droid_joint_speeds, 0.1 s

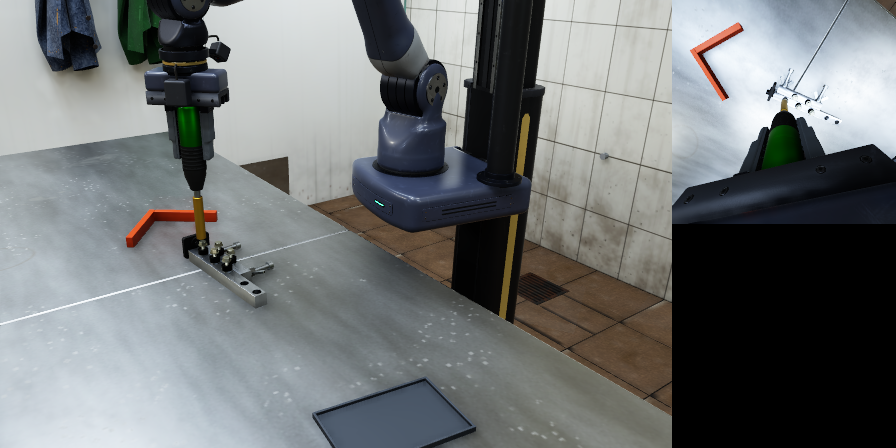R joints -22 40 63 0 77 -36, 553 199 956, 0 -1 -100, -85 53 0, 36. Torso joints 430. Base. Camera 699 1122 1218, -35 -85 -39, -92 38 0

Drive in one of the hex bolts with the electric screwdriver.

[-0.01, 0.00, 0.03, 0.00, -0.03, 0.01, 1.00, 0.000, 0.000, 0.000, 0.00]
